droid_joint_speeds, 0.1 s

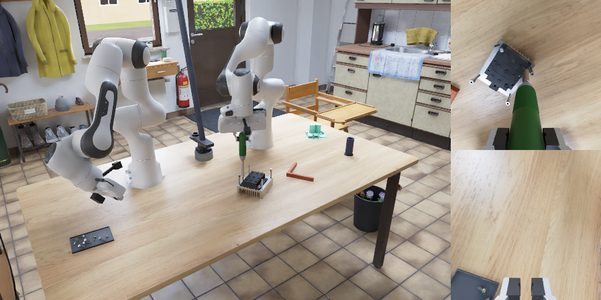R joints -8 10 -38 134 37 72 0, 412 -596 176, 7 62 -78, 92 25 29, 10. L joints 21 4 28 124 -3 51 25, 424 -47 267, 1 -1 -100, -42 -91 0, 30. Camera 1549 -870 845, -76 50 -41, 56 83 -3

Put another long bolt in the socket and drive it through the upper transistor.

[-0.05, -0.04, -0.11, 0.02, -0.56, -0.65, -0.52, 0.88, 0.00, 0.00, 0.00, 0.00, 0.00, 0.00, 0.00, 1.00]
